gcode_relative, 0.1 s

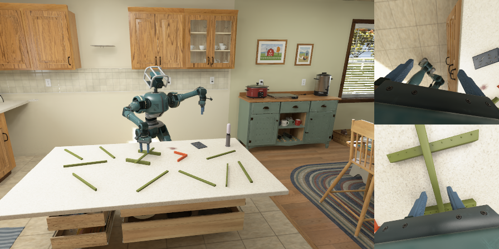R 570 -453 826, 0 -1 -100, -85 -53 1, 50. L 427 309 1008, -1 0 -100, 66 -75 0, 110. Base. Camera 2139 -1286 1568, -74 60 -29, 63 78 0

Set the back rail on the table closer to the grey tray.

T1 G91 G1 X0.5 Y0.1 Z-6.4
